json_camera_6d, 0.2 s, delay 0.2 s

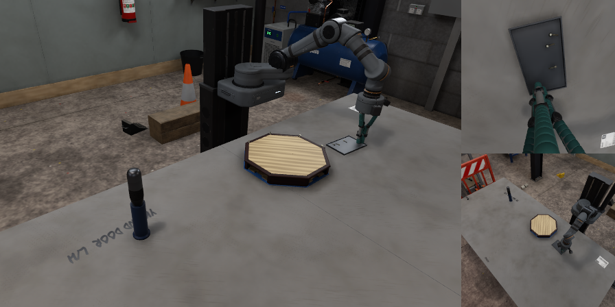R 543 -56 1468, -3 86 51, -91 -24 34, 2. Base. Camera 715, 4 -85 -52
{"arm": {"position": [0.543, -0.056, 1.468], "rotation": [-0.419, 0.454, -0.786, -0.907, -0.243, 0.343], "gripper": 0.002}, "base": [0.000, 0.000, 0.000]}

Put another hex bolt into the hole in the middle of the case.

{"arm": {"position": [0.542, -0.049, 1.472], "rotation": [-0.418, 0.453, -0.788, -0.907, -0.257, 0.334], "gripper": 0.018}, "base": [0.000, 0.000, 0.000]}
